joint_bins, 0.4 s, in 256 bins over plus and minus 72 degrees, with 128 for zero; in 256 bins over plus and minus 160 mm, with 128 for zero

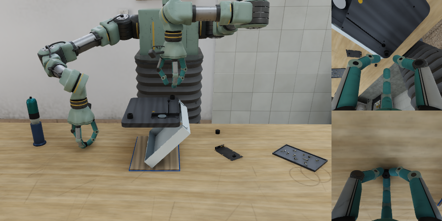R joints 66 50 -79 95 -137 100 133, 499 -309 16, 0 0 -100, 50 86 0, 14, tips 0 -16 145, 12 7 143, -12 7 144. L joints 102 18 -90 106 -113 109 -57, 429 22 234, -2 -1 -100, -35 -94 2, 33, tips 0 25 146, 22 -13 146, -21 -12 147. Torso joints 331. Base. Camera 1417 38 515, -93 -4 -37, -4 100 -1

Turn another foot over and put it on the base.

132 129 128 131 129 133 127 0 128 128 128 127 128 129 128 128 128 128 128 128 128 128 128 128 61 128 128 128 128 128 128 128 128 128 128 128 128 128
